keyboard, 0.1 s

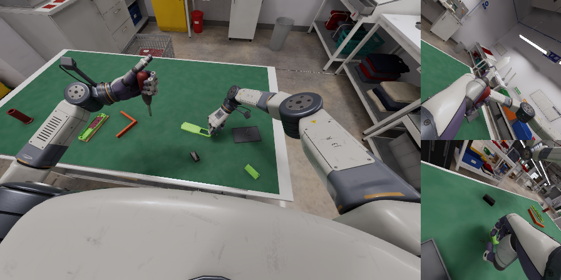R 30 637 417, -8 100 -3, -81 -9 -57, 6, tips 18 32 106, 18 62 108, 7 43 74, -10 40 66, -21 39 60. L -157 287 359, 95 0 -31, -31 0 -95, 0, tips 65 -96 79, 21 -39 81, 5 -35 75, -11 -28 64, -28 -42 74. Base. Head 9 60. Camera 658, 0 87 50, 100 0 0

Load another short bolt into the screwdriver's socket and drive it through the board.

R> d1 f2 s1
